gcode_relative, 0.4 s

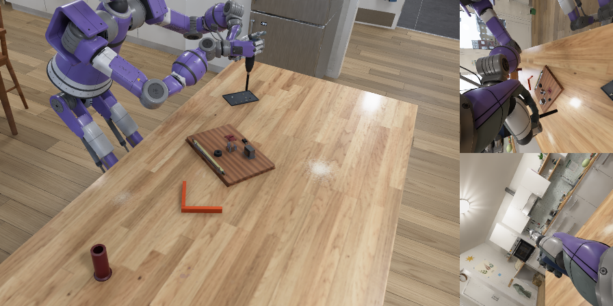R 579 261 1107, 35 93 8, 94 -35 2, 0, tips 66 95 80, 22 45 82, 5 42 80, -11 39 78. L 509 257 998, 74 -14 -66, 31 94 15, 0, tips 17 -39 105, 20 -52 107, 7 -45 63, -10 -43 56. Base. Camera 1054 -1205 1717, -28 74 -62, 91 41 8

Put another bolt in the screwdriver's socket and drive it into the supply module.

T2 G91 G1 X-12.7 Y-17.3 Z40.3 A7.3 B-10.4 C-16.6 S0.6
